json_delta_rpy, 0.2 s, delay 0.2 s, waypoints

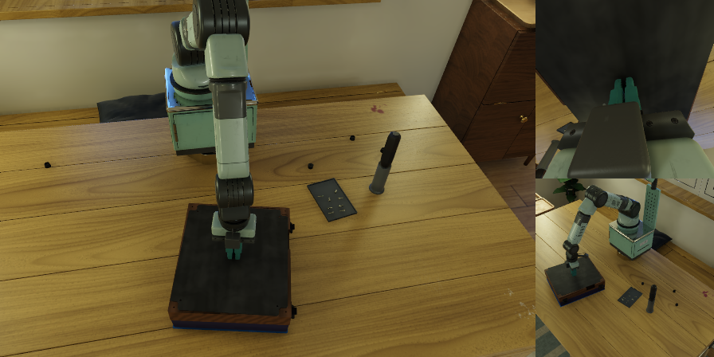R 499 -2 103, 1 -1 -100, -24 -97 1, 7. Camera 1063 -76 973, -66 17 -73, 20 98 5

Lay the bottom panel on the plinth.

{"arm": {"position": {"x": 1.0, "y": 2.1, "z": -1.1}, "rotation": {"roll": 0.1, "pitch": 0.0, "yaw": -0.6}, "grip": 0.00}}
